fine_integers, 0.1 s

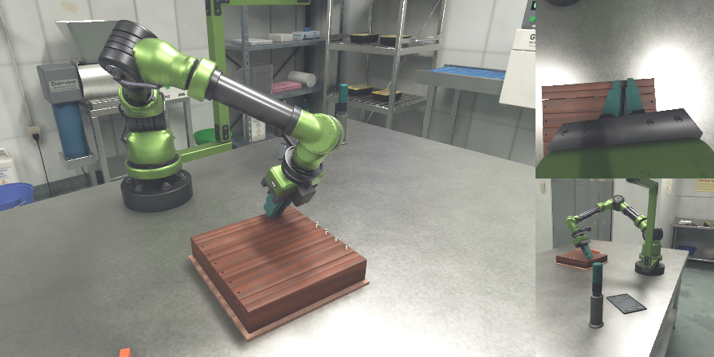R 329 107 69, -56 2 -83, 3 100 0, 11. Camera 847 -312 432, -72 56 -41, 62 78 -2
32944,10702,6921,-397,-25463,-147,1098

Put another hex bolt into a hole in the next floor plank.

33266,10653,6931,-409,-22783,-213,1098
